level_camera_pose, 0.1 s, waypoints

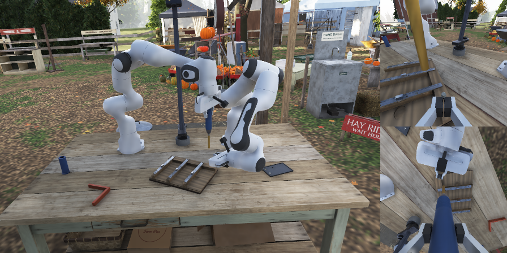R 70 438 1229, -1 100 0, -57 0 -82, 32. L 109 672 1221, -64 19 74, 76 0 65, 2. Camera 798, -2 38 93, 100 5 0
R518610557499600500443500418032 L527668555436519574576500565002

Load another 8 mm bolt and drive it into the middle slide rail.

R523610558500600500444500417000 L527668555436519574576501566000
